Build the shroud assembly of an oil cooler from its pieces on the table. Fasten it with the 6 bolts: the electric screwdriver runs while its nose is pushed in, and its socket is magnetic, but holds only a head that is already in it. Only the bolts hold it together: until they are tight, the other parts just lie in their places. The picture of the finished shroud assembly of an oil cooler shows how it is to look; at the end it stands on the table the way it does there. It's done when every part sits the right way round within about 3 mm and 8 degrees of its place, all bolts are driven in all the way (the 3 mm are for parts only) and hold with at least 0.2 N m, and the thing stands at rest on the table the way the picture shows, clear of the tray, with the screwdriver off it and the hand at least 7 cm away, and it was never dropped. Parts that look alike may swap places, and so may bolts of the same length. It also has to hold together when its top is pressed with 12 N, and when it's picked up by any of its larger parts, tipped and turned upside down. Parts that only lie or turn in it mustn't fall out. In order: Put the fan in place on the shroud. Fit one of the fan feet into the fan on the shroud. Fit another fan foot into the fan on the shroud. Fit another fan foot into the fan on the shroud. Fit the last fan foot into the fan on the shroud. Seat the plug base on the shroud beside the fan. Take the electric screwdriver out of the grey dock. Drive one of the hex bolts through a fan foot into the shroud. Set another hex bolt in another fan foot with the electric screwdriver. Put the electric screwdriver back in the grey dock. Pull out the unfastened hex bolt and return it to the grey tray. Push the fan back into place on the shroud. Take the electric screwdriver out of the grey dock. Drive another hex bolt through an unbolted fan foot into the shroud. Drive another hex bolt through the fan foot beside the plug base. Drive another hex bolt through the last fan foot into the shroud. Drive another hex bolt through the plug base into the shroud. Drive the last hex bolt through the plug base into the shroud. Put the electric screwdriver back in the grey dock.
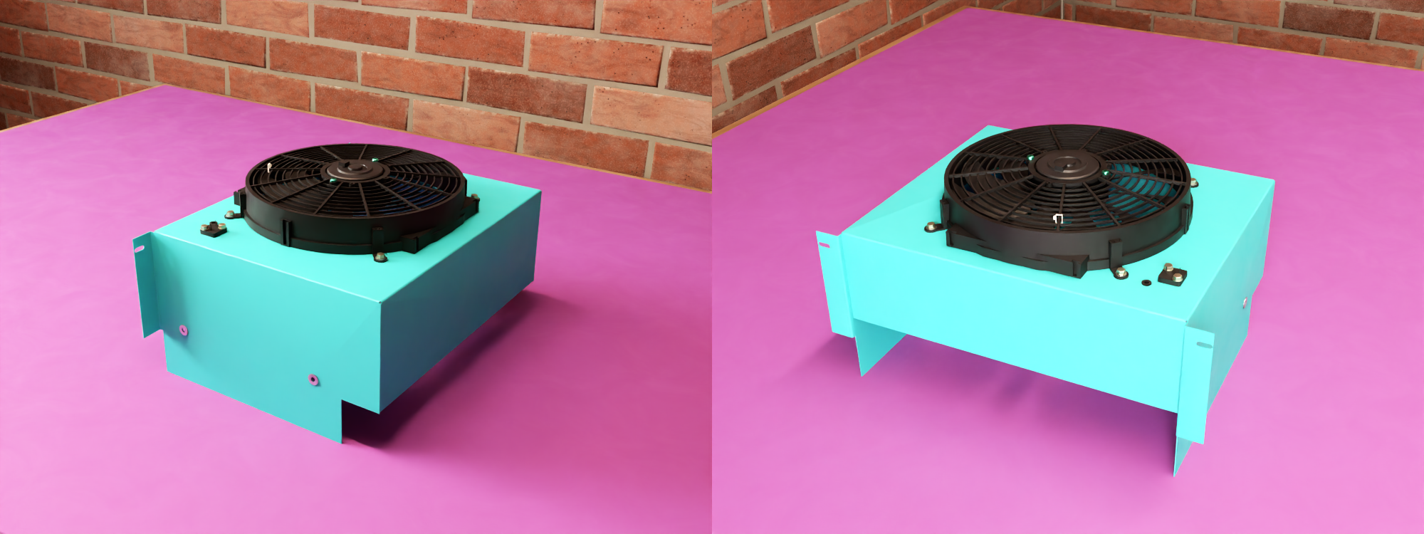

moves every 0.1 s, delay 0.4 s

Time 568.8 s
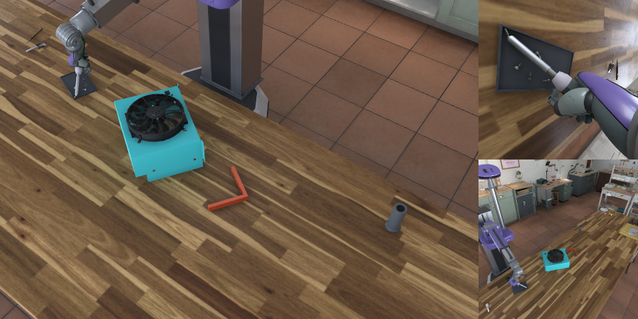C550 R353827640557576531418551525000t535563603i519532575m506529574r492527569l481529564e365767638

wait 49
R502498500499501500500
R506498499499505499500
R510498497499510496500
R513498495498514494500
R515498493497516493500
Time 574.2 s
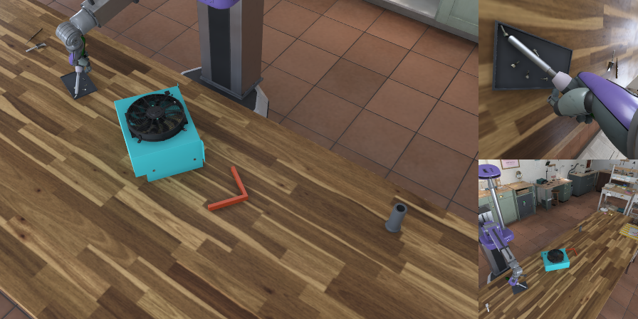C550 R353827641557576531418551525000t535563603i519532575m506529574r492527569l481529564e365767639

R517497492497517492500
R516496491498517492500
R516496490498518492500
R514496490498516493500
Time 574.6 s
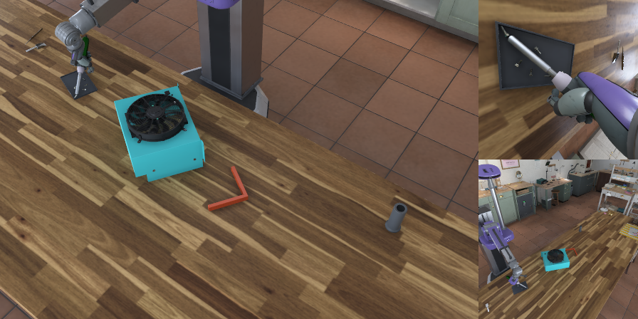C550 R358827639566573520426557536000t535563603i519532575m506529574r492527569l481529564e363767639

R511496491498513494500
R507497493498510495500l502500493
hold
R500498500
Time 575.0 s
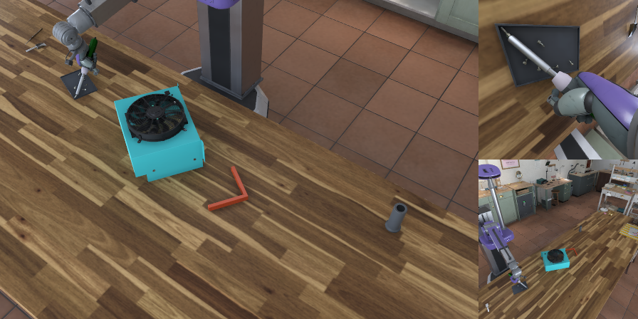C550 R365825634576565500444565551000t535563603i519532575m506529574r492527569l481529564e362767640

hold
hold
hold
hold
